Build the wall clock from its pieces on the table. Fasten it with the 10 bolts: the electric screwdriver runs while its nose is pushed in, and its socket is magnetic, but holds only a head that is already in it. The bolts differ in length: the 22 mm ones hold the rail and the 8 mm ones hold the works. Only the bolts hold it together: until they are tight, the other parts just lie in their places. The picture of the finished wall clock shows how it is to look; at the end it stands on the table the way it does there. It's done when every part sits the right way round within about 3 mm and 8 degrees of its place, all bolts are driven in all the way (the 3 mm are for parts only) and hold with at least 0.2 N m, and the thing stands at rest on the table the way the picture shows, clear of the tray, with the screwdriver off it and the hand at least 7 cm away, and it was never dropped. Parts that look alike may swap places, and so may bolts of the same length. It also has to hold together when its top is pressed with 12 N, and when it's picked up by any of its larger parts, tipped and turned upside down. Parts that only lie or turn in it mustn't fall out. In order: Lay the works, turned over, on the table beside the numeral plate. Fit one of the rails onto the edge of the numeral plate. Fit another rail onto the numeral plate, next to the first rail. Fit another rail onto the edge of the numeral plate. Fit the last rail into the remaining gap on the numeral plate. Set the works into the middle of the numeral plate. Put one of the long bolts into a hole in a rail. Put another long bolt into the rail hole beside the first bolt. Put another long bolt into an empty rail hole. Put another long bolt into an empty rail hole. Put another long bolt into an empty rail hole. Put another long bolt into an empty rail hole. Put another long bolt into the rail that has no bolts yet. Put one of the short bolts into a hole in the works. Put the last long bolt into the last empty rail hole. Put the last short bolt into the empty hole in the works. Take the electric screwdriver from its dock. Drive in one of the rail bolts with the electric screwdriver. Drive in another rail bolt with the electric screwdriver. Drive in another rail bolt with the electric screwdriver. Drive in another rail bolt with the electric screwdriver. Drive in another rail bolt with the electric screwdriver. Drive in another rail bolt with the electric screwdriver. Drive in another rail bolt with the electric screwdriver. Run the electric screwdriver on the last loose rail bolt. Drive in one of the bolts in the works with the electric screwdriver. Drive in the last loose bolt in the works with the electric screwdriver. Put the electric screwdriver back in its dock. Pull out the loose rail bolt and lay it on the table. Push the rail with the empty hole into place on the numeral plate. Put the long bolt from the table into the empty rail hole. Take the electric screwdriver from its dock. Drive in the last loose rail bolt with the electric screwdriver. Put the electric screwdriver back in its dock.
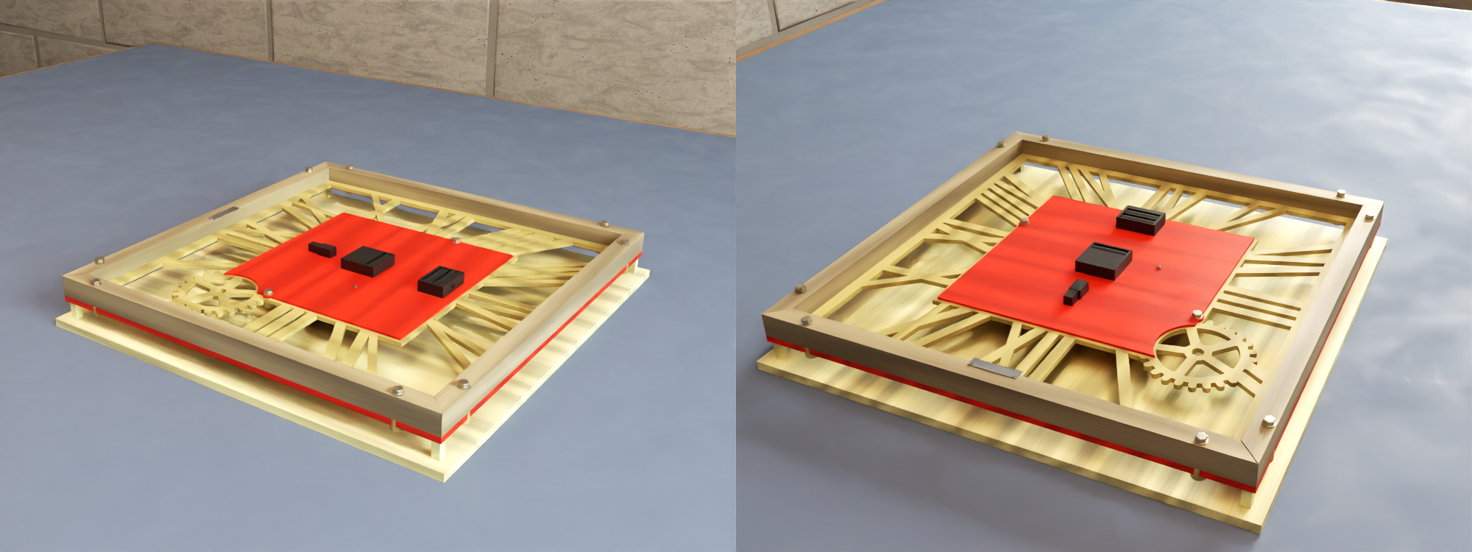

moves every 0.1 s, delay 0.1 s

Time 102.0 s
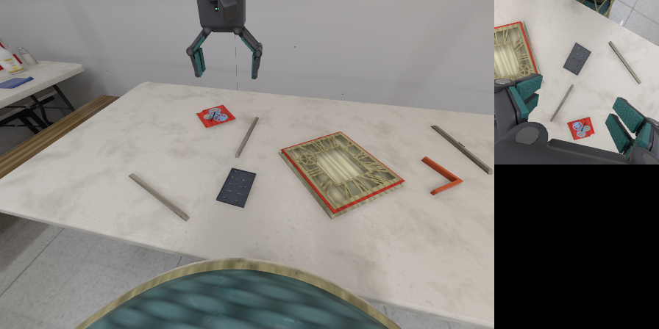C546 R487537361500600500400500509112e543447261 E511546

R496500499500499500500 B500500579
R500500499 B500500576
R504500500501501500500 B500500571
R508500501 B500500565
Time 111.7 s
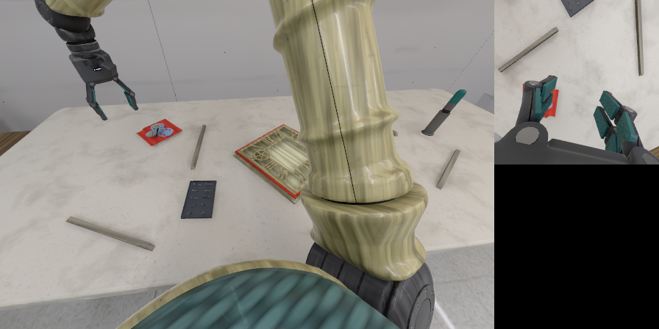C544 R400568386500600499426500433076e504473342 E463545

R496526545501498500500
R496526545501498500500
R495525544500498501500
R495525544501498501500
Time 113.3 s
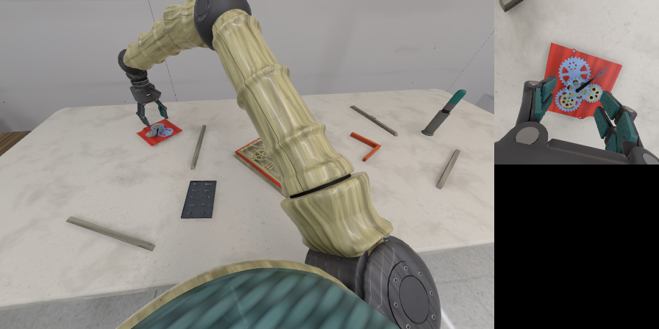C544 R396606436500600500432500427076e488510368 E463545

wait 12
R499504500500500500490
R498512500
R497519500
R496521500
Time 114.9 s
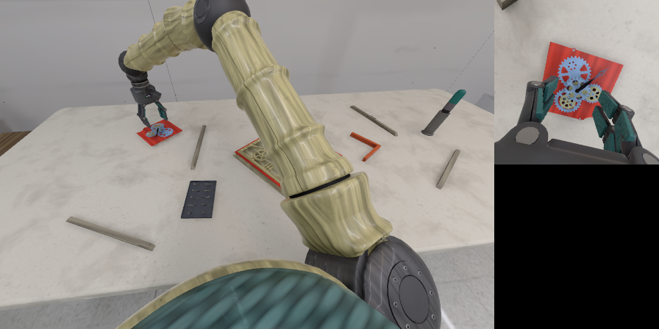C544 R395610436500600500432500427067e486513369 E463545

R497519499501500499500
R499514499
R499509499500500500500
R500507500
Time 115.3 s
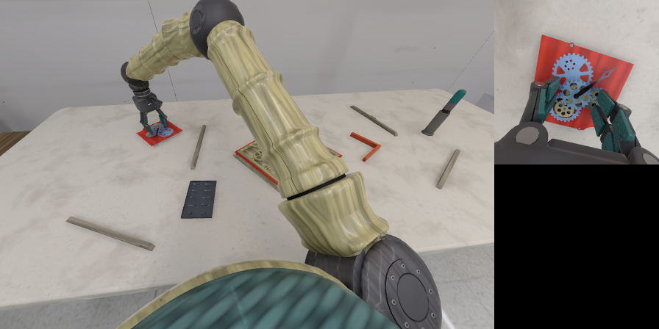C544 R395617436501600500432501427066e484516369 E463545

R500506500
hold
hold
R500501499500500500460
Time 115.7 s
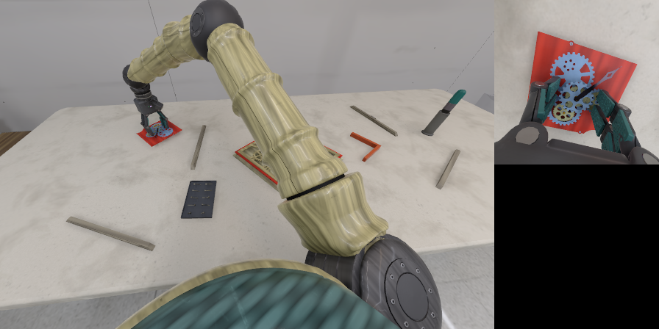C544 R394619436500600500432500427066e484516370 E463545

R500501499500500500460
R500501500500500500460
R500502500500500499490
R500502500500500499490
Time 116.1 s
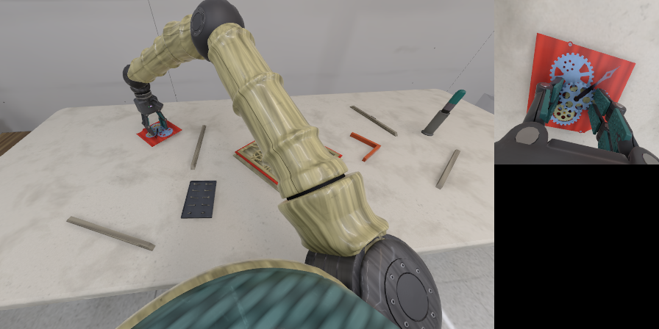C544 R394618436500600500432500427056e484516370 E463545

R500502500501500499490
hold
hold
hold
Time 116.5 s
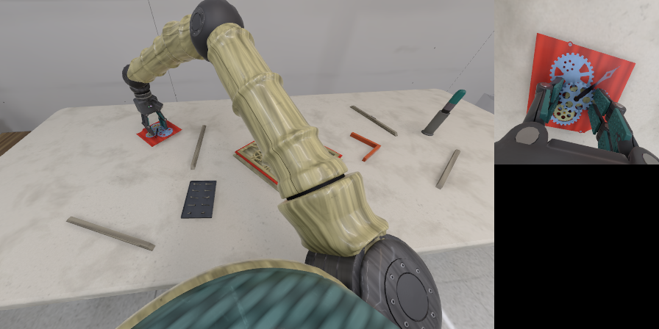C544 R394618436500600500432500427056e484516370 E463545

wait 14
R500500500
R500493500
R500484500
R500473499
R500469499e507489497
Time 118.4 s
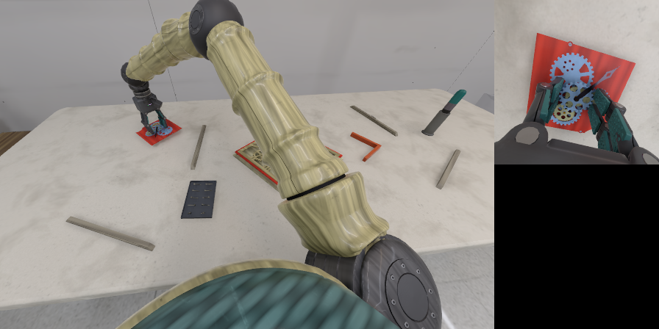C544 R394614436501600501432501427056e484513368 E463545

R500474500
R500483501
R499491500
hold
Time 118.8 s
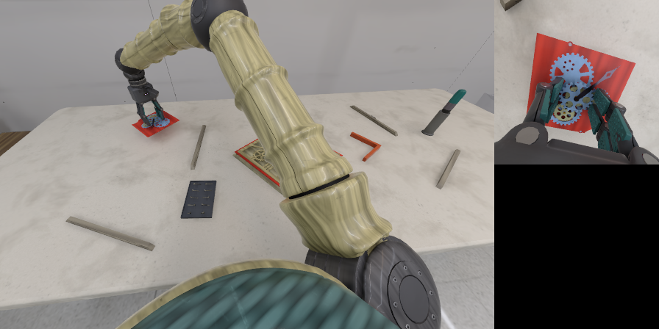C544 R394604436501600500432501427056e486510367 E463545

hold
hold
hold
hold
